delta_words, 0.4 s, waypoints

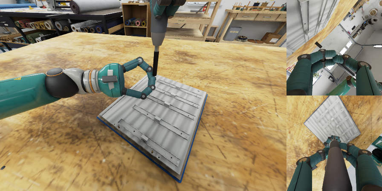R 28 7 227, -1 100 -4, 33 -3 -94, 21, tips 0 -19 143, 12 20 146, -12 19 146. L 33 158 226, 99 5 16, -7 -74 67, 0, tips 0 5 128, 12 -4 130, -12 -4 130. Base. Head 15 45. Camera 276, 0 71 71, 100 0 0

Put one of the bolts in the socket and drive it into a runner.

R up 9 near 1 tipaway 0 close 15t500523489i500479492m500482493 L down 2 tipaway 0t500498499i500502499m500502499 B500500500 E499500
